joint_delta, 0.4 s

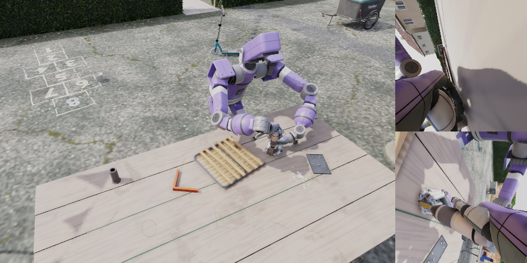R joints 95 28 -30 74 97 -96 -130, 614 -94 168, 54 57 -62, -81 56 -18, 0, tips 70 93 79, 21 44 90, 5 40 77, -13 44 51. L joints 111 24 -108 75 -8 35 2, 563 -99 5, 54 -71 -45, 80 60 0, 0, tips 18 -41 105, 19 -54 107, 7 -45 63, -10 -43 56. Torso joints 303. Base. Camera 1320 -912 1063, -70 31 -64, 42 91 -1

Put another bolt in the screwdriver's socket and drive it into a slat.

R497499498501498502501500t495502502i500498494m500501494r500502497 L498499500497500501498501t502496498i501504498m500500500r500500501
